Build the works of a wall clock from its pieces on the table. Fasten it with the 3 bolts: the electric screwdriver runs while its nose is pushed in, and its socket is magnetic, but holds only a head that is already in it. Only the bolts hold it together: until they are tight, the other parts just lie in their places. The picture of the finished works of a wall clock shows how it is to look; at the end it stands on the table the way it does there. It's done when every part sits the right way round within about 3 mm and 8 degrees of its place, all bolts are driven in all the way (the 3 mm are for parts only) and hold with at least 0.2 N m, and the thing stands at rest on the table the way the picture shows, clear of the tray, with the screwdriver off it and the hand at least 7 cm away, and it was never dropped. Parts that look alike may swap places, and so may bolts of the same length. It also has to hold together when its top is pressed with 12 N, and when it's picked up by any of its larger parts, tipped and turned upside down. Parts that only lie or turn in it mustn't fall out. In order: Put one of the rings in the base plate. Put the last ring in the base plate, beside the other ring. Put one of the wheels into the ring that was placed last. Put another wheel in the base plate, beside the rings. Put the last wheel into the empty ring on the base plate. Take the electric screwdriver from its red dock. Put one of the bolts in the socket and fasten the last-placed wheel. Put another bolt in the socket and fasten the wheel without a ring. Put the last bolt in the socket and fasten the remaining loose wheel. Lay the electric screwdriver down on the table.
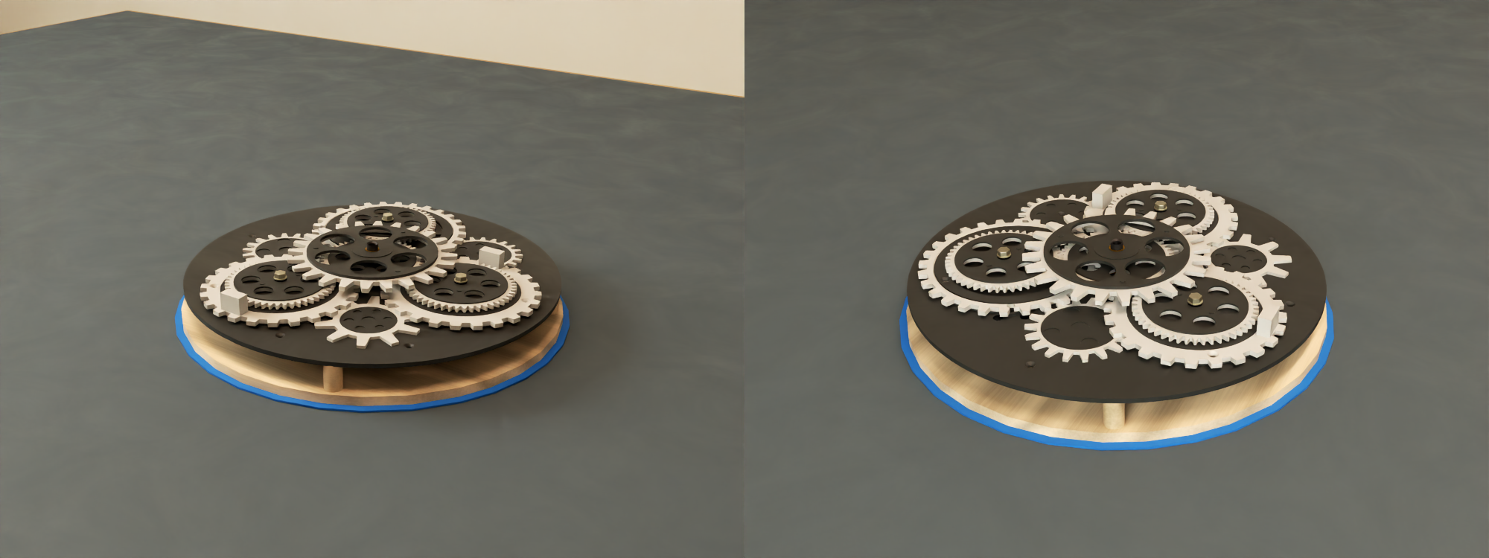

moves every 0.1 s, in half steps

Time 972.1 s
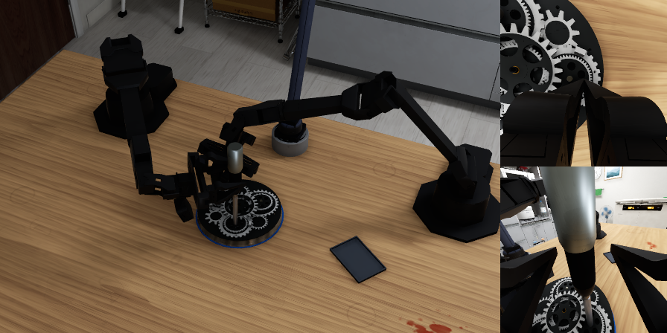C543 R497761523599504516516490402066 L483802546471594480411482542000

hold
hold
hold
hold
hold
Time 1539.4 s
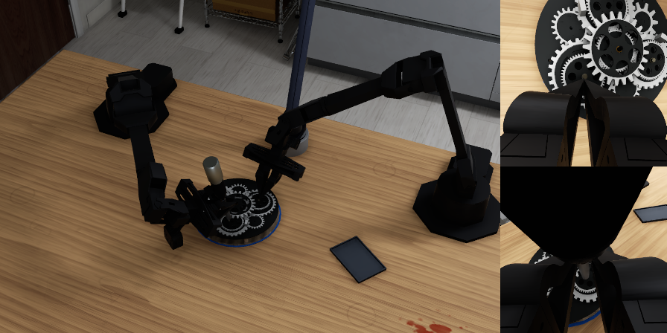C543 R492781523579538548552500415011 L511802542474594478410485541000

hold
hold
hold
hold
hold
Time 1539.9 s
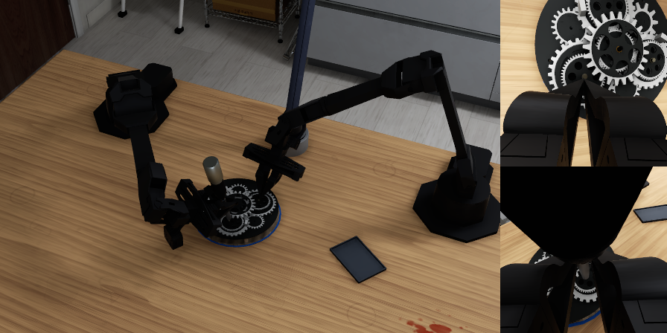C543 R492781523579538548552500415011 L511802542474594478410485541000

hold
hold
hold
hold
hold
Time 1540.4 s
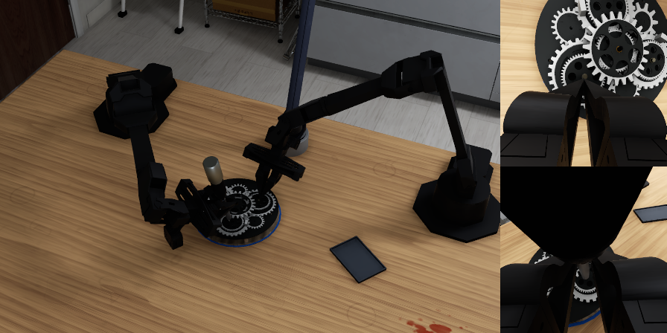C543 R492781523579538548552500415011 L511802542474594478410485541000

hold
hold
hold
hold
hold
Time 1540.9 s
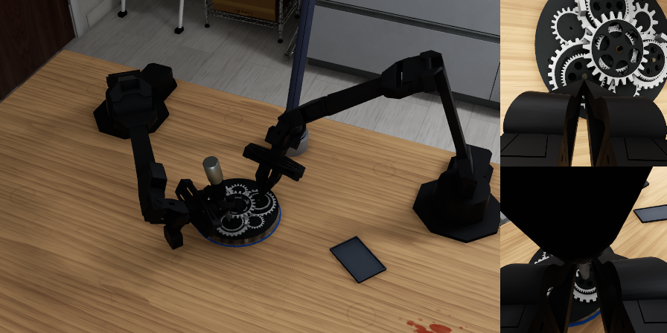C543 R492781523579538548552500415011 L511802542474594478410485541000

hold
hold
hold
hold
hold
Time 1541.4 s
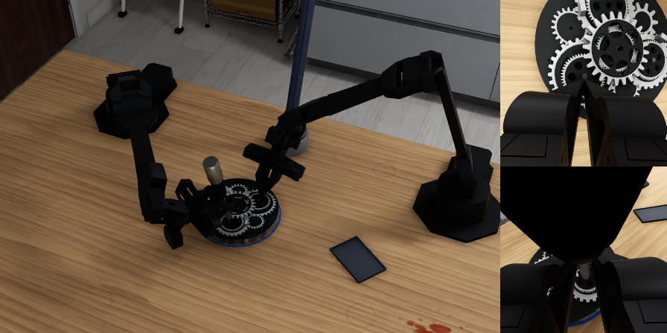C543 R492781523579538548552500415011 L511802542474594478410485541000

hold
hold
hold
hold
hold
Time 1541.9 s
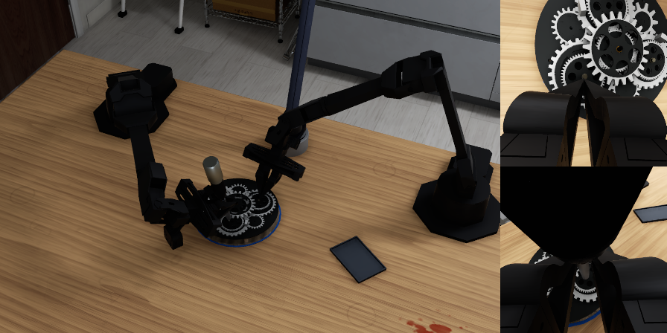C543 R492781523579538548552500415011 L511802542474594478410485541000

hold
hold
hold
hold
hold
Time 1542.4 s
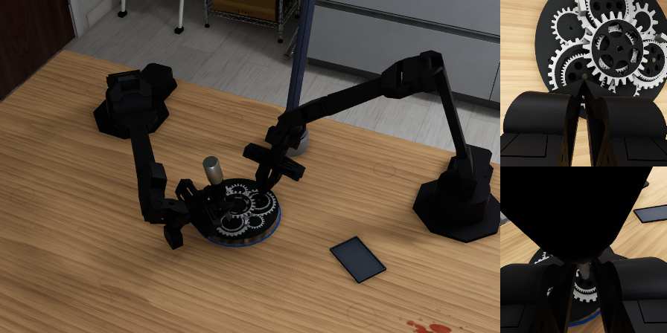C543 R492781523579538548552500415011 L511802542474594478410485541000

hold
hold
hold
hold
hold
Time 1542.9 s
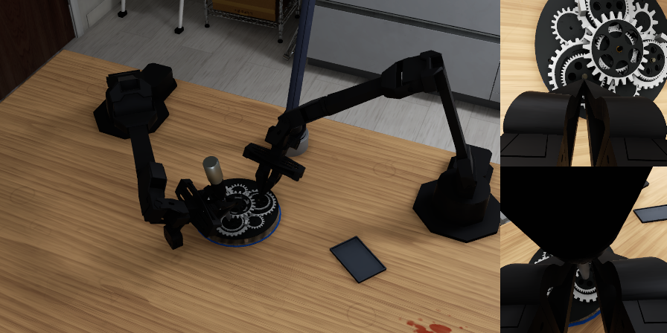C543 R492781523579538548552500415011 L511802542474594478410485541000

hold
hold
hold
hold
hold
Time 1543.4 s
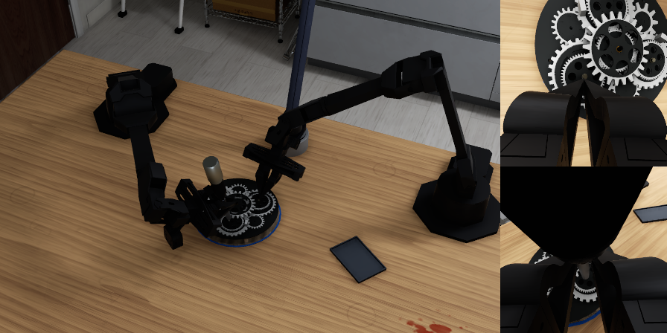C543 R492781523579538548552500415011 L511802542474594478410485541000

hold
hold
R503456498 L523546500
R506450501491500495500 L516528500503498490500
R510440503489500493500 L506510501502498496500
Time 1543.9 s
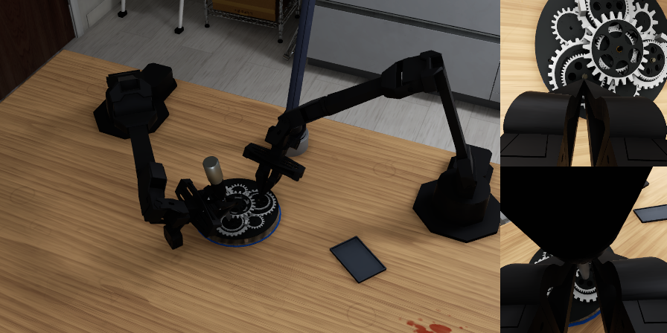C543 R492781523579538548552500414011 L511802542474594478410485541000

R508426504487500493500 L498496501503498500500
R505416503 L494484502501498504500
R504412502486504496500 L491472502501500507500
R503414500488508494500 L488462502
R503422500486512496500 L487452503500500510500
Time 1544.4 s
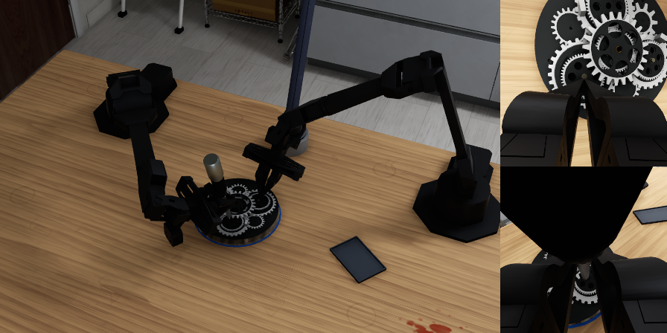C543 R493779523579538547551500414011 L511801542474594478410485541000

R503428498486516496500 L491444502
R503430498483520495500 L504436502502502509500
R502430496483524495500 L520424502502502509500
R503430498482526497500 L538416503
R503432498485526497500 L552412504501500507507
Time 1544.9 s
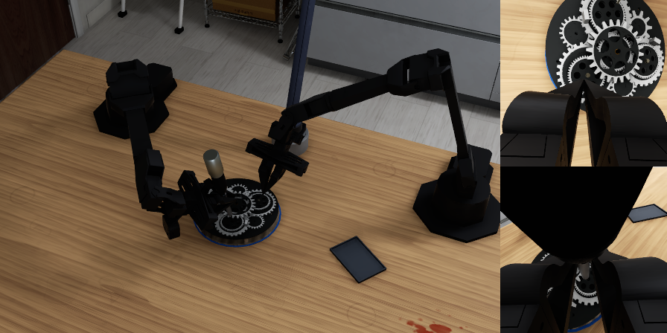C543 R493779523584540536540500408011 L514797542475594478410486541000

R506432498485526497500 L562410504
R507432499485526497500 L567412503503498507512
R507434499483526498500 L562420501509490508500
R507434499483526498500 L552428502516478510515
R507434499483526498500 L532436502526460513500
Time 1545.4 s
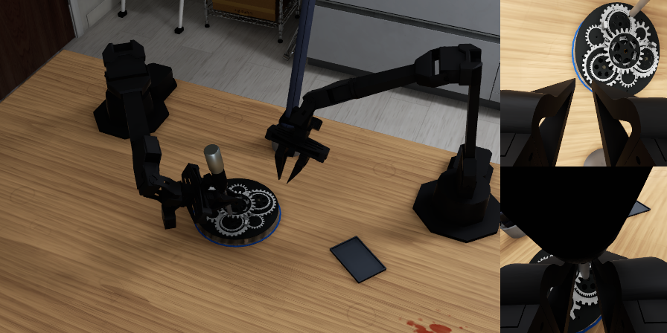C543 R493778523587543522525499403011 L525787542475595479409485539020

R507434499485526497500 L517444505534446517516
R506434501483526495500 L505452506541434516500
R504434499483526495500 L501458507542430515515
R504434499485526497500 L495456507544428513500
R504434499485526497500 L492452506544428513509
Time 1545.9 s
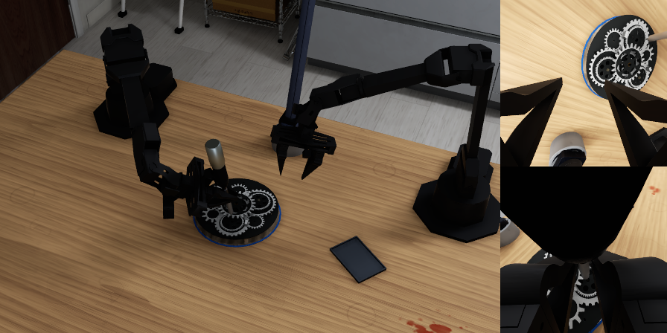C543 R494778523589546505507497400011 L529783543477597493403476491052

R506436498485526497500 L488448507546428512500
R506436498486526498500 L485446507546428512500
R504438499486524498500 L483444508547428511500
R504436499488520497500 L481440508546428509500
R504438499488514494500 L479436509547428508500
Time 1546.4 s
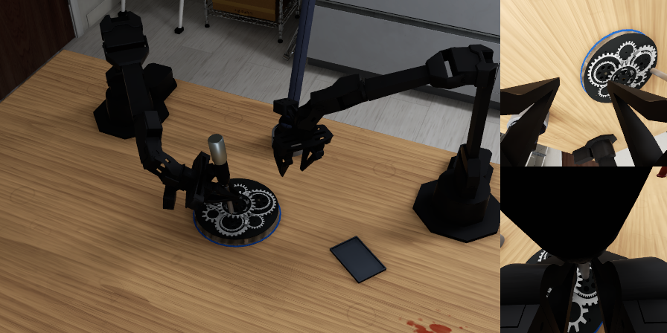C543 R494778522587548490491495401011 L527780545475596511422487439058

R504438499488510494500 L479434509546428507500
L478432507548430505500
L478430505548430505500
L477430503549430504500
L477426503551432503500
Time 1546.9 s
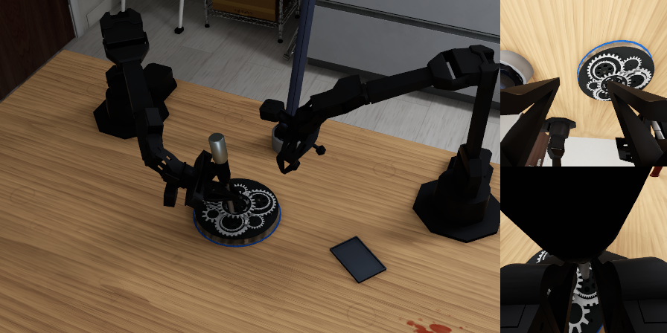C543 R494778522586548486487495401011 L525775547470592525457511410058

L476422502551432503500
L476418499552434502500
L478416497553436499500
L476418496554436498500
L472426494556436496500
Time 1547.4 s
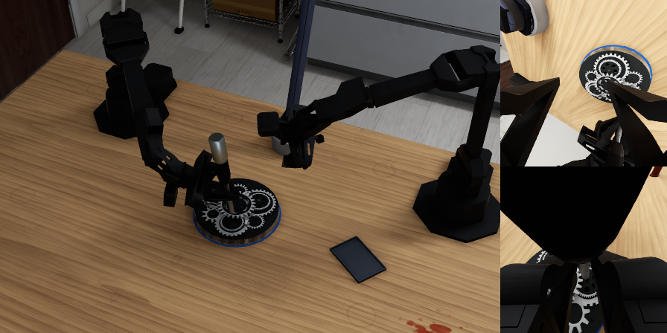C543 R494778522586548486487495401011 L520766547460582541507548412058

L470436491556438493500
L467450491557438491500
L467462488558438487500
L466464483560438488500
L467466478561440487500
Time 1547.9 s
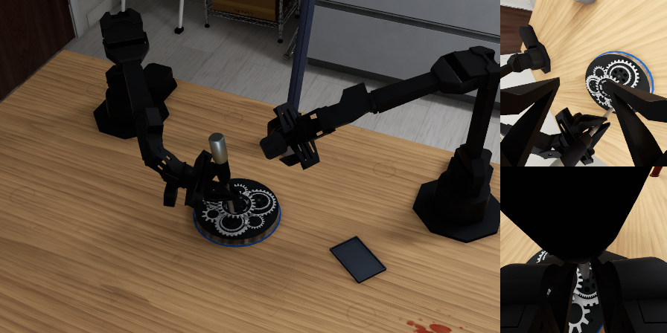C543 R494778522586548486487495401011 L515760546448568551545573448058

L469464471563442486500
L469460468564442484500
L471458464564444484500
L473456463566444486500
L475456459567446488500
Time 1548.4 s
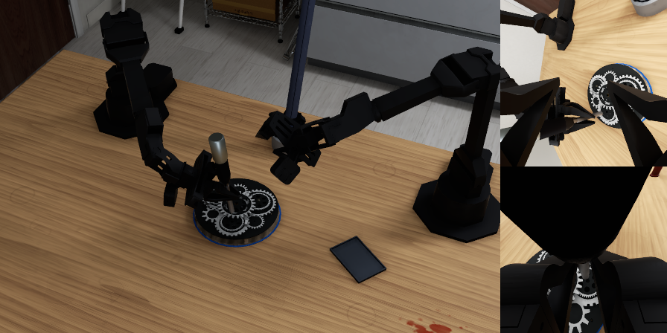C543 R494778522586548486487495401011 L509753540434552554564577503058

L477458455568448486500
L477456449570450488500
L478456443570450488500
L478458441571452489500
L479458438572452491500
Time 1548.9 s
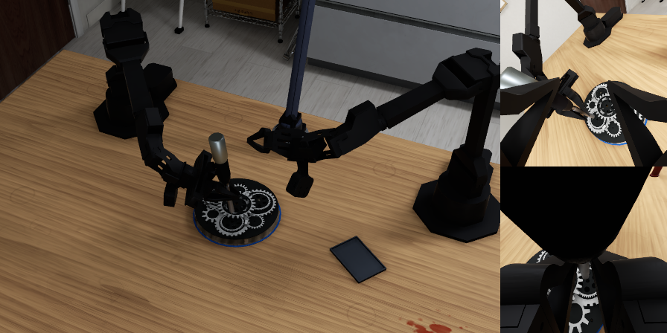C543 R494778522586548486487495401011 L505745531421535550560555557058

L480460434572454491500
L484462428573456493500
L488464428572460494500
L492468429567464495500
L497474441554472498500
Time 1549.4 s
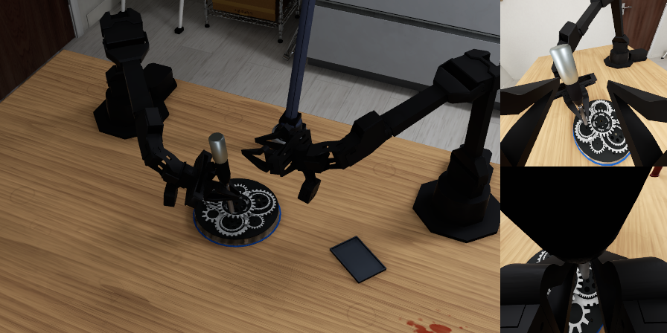C543 R494778522586548486487495401011 L502738519410518539542515590058

L498480456540480499500
L500486472524486501500
L499490483
hold
hold
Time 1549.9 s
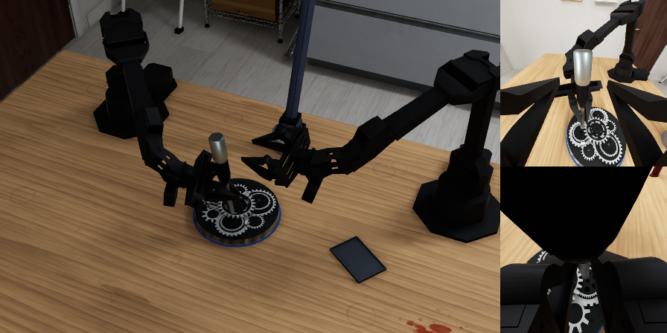C543 R494777522586548486487495401011 L502736513407513533533498594058

hold
hold
hold
hold
hold
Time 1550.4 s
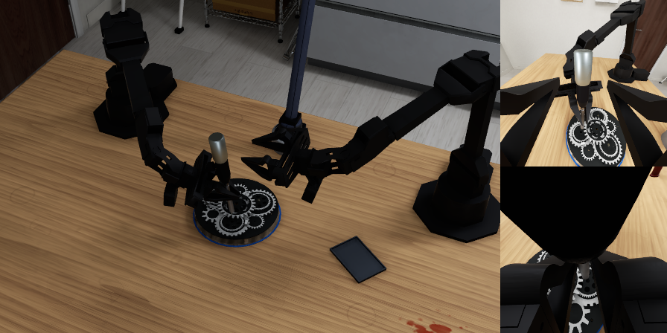C543 R494777522586548486487495401011 L502736513407513533533498594058

hold
hold
hold
hold
hold
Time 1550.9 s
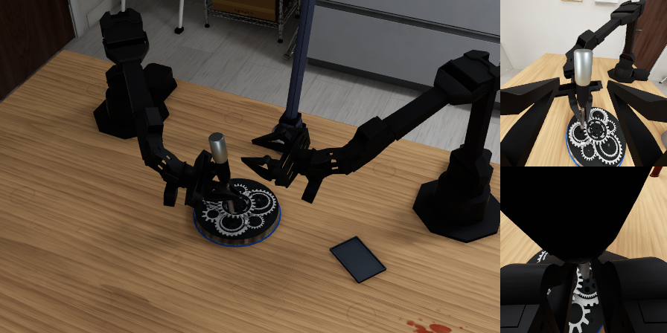C543 R494777522586548486487495401011 L502736513407513533533498594058

hold
hold
hold
hold
hold
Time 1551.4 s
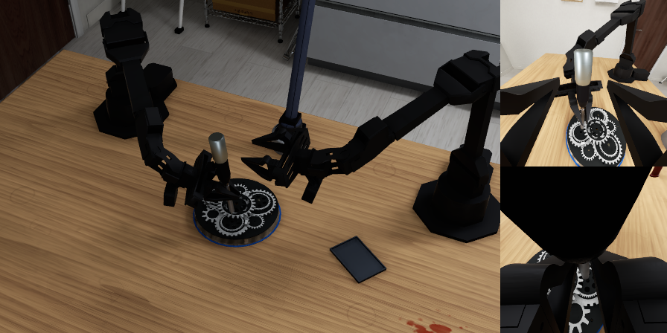C543 R494777522586548486487495401011 L502736513407513533533498594058

hold
hold
hold
hold
hold
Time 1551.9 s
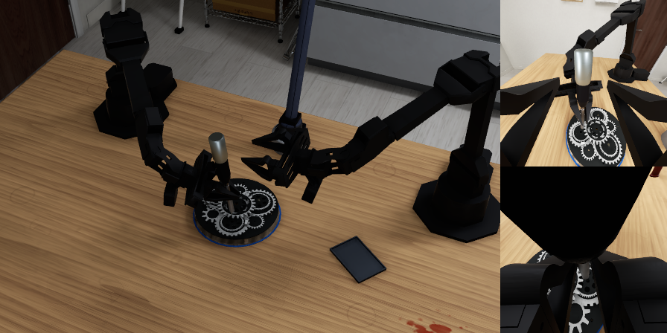C543 R494777522586548486487495401011 L502736513407513533533498594058

hold
hold
hold
hold
hold
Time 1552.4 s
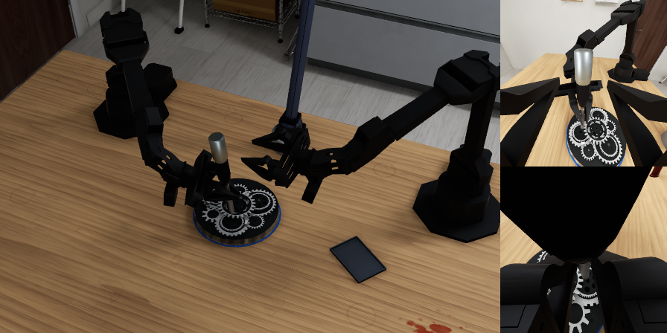C543 R494777522586548486487495401011 L502736513407513533533498594058

hold
hold
hold
hold
hold
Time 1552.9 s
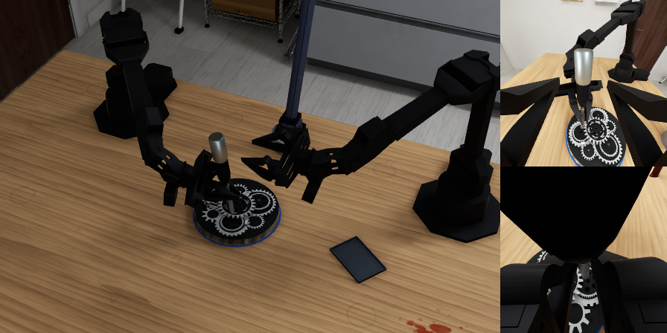C543 R494777522586548486487495401011 L502736513407513533533498594058

hold
hold
hold
hold
hold
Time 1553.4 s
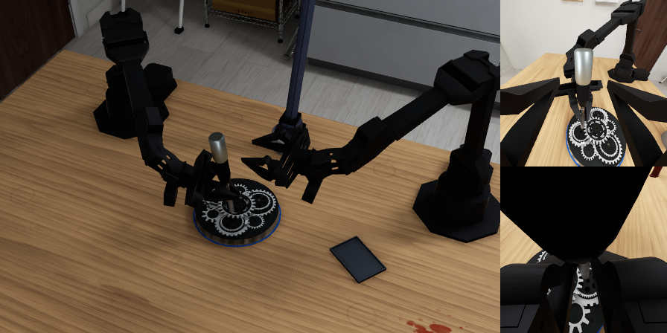C543 R494777522586548486487495401011 L502736513407513533533498594058

hold
hold
hold
hold
hold
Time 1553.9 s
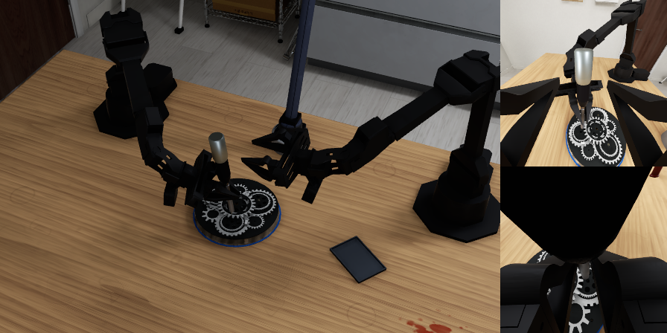C543 R494777522586548486487495401011 L502737513407513533533498594058

hold
hold
hold
hold
hold
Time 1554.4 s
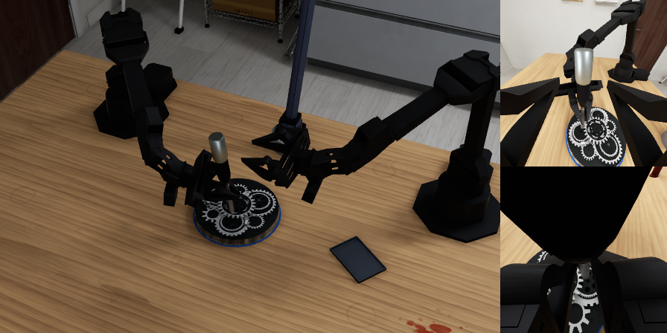C543 R494777522586548486487495401011 L502737513407513533533498594058

hold
hold
hold
hold
hold
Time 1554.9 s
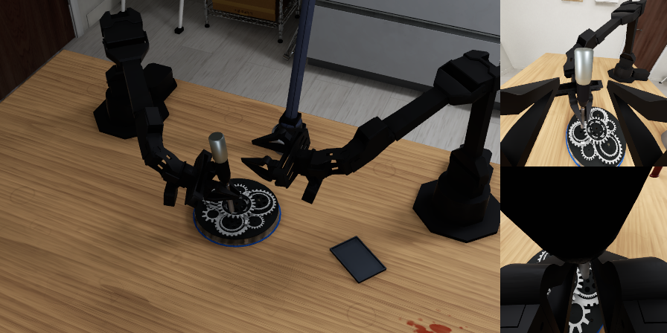C543 R494777522586548486487495401011 L502737513407513533533498594058

hold
hold
hold
hold
hold
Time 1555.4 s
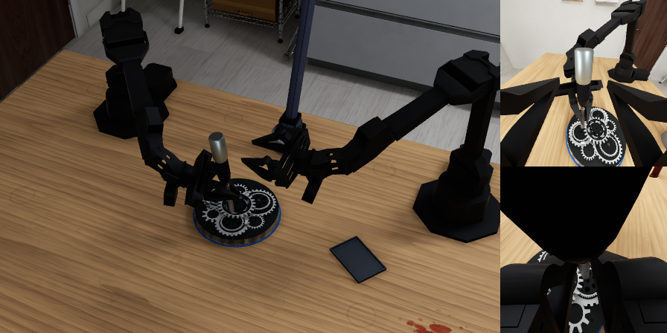C543 R494777522586548486487495401011 L502737513407513533533498594058

hold
hold
hold
hold
hold
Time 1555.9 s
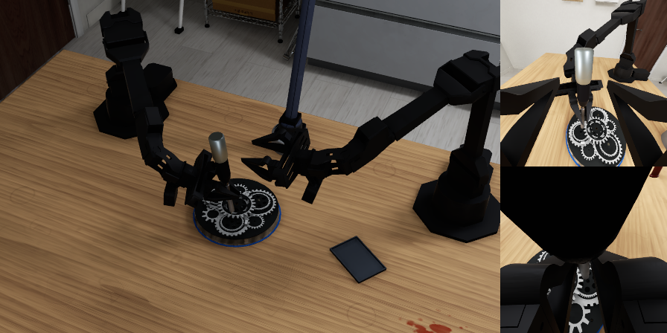C543 R494777522586548486487495401011 L502737513407513533533498594058

hold
hold
hold
hold
hold
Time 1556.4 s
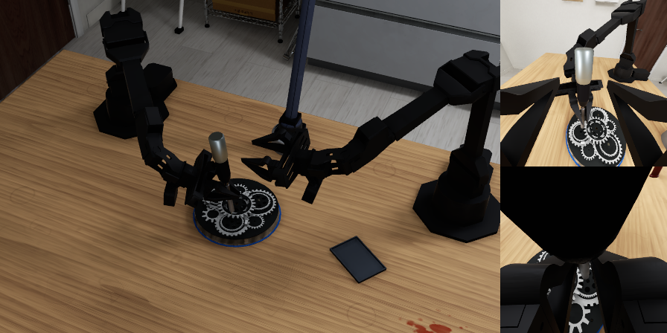C543 R494777522586548486487495401011 L502737513407513533533498594058

hold
hold
hold
hold
hold
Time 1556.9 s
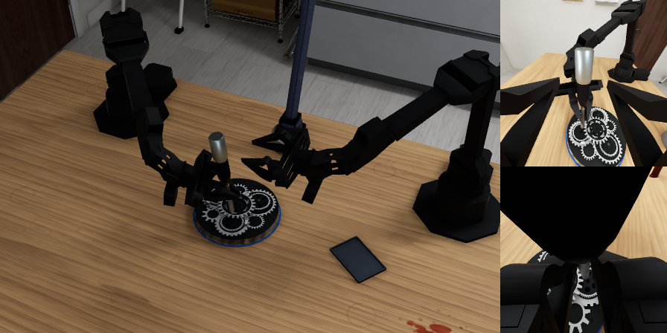C543 R494777522586548486487494401011 L502737513407513533533498594058

hold
hold
hold
hold
hold
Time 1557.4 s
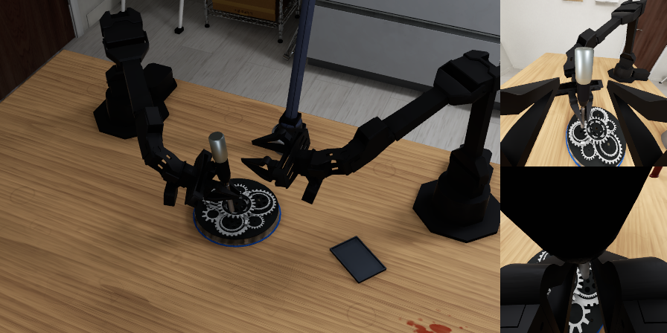C543 R494777522586548486487494401011 L502737513407513533533498594058

hold
hold
hold
hold
hold
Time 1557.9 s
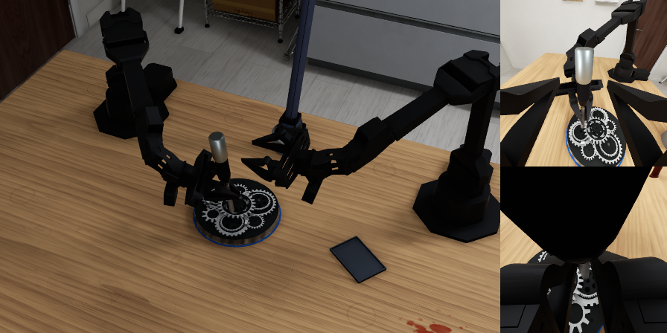C543 R494777522586548486487494401011 L502737513407513533533498594058

hold
hold
hold
hold
hold
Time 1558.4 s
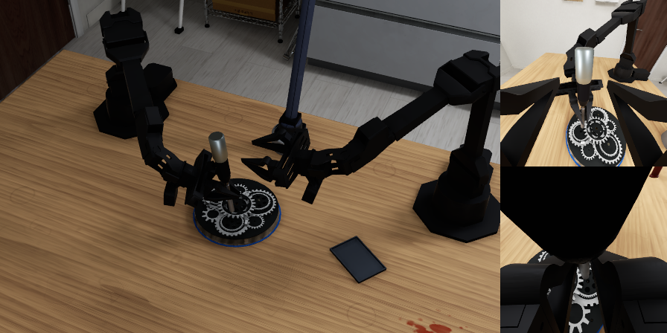C543 R494777522586548486487494401011 L502737513407513533533498594058

hold
hold
hold
hold
hold
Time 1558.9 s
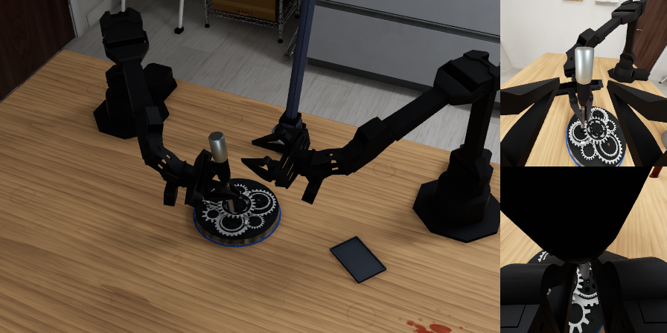C543 R494777522586548486487494401011 L502737513407513533533498594058

hold
hold
hold
hold
L496486501500500500500
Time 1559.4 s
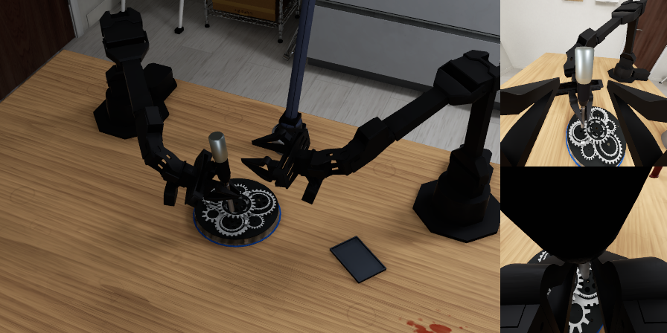C543 R494777522586548486487494401011 L502737513407513533533498594058

L485482504
L467482513498502494500
L446486522498504488500
L434490527499504486500
L431494529500504487500
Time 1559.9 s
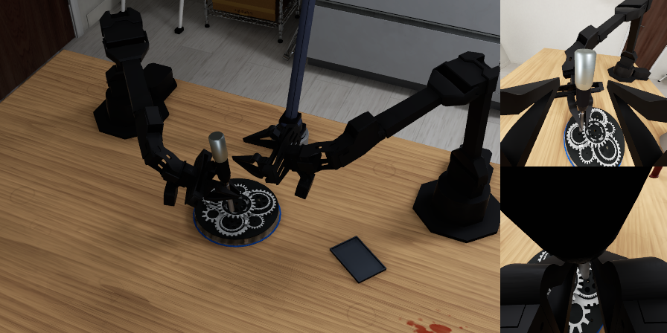C543 R494777522586548486487494401011 L497737515408518534534495594058

L436496526498504491500
L442498523
L449498520
L460496517
L472492512
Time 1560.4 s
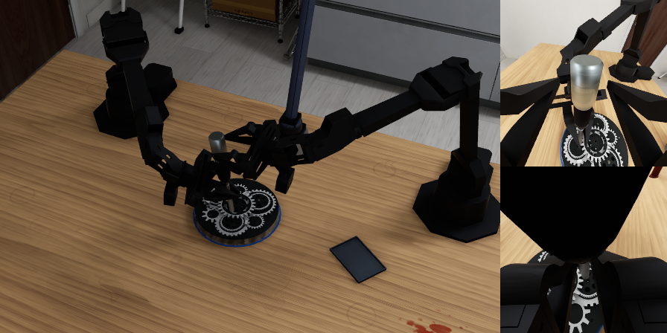C543 R494777522586548486487494401011 L485739520410524536536493593058

L481488508500498503462
hold
hold
hold
hold
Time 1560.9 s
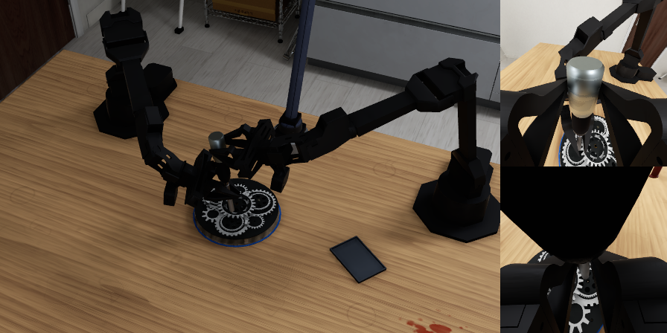C543 R494777522586548486487494401011 L483740521410524536535492593035

hold
hold
hold
hold
hold
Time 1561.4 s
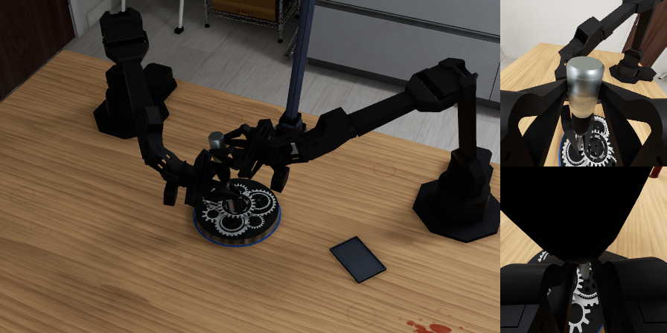C543 R494777522586548486487494401011 L483740521410524536535492593035

hold
hold
hold
hold
hold
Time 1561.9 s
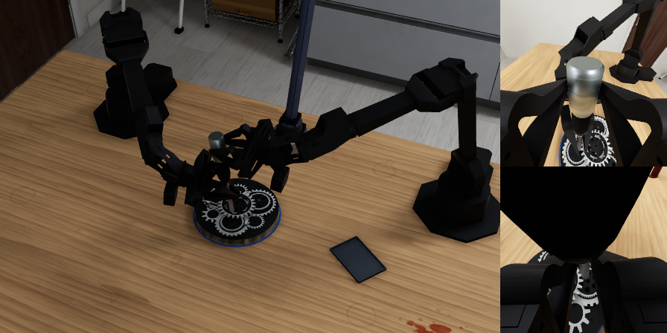C543 R494777522586548486487494401011 L483740521410524536535492593035

hold
hold
hold
hold
hold
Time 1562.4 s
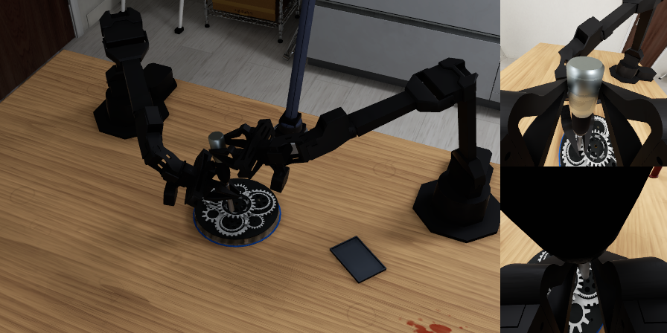C543 R494777522586548486487494401011 L483740521410524536535492593035

hold
hold
hold
hold
hold
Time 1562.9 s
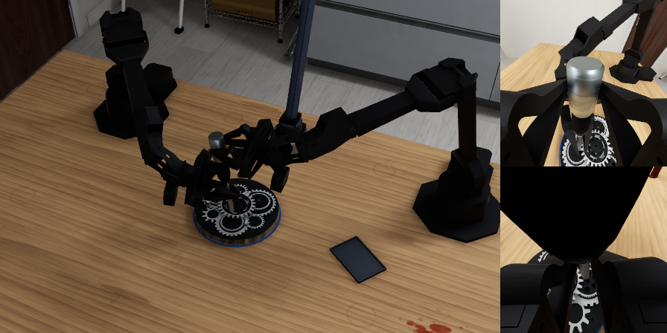C543 R494777522586548486487494401011 L483740521410524536535492593035

hold
hold
hold
hold
hold
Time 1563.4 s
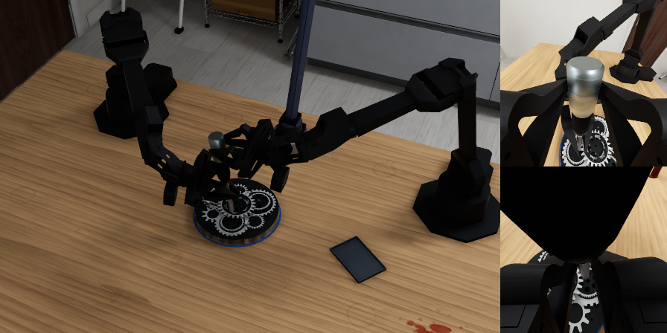C543 R494777522586548486487494401011 L483740521410524536535492593035

hold
hold
hold
hold
hold
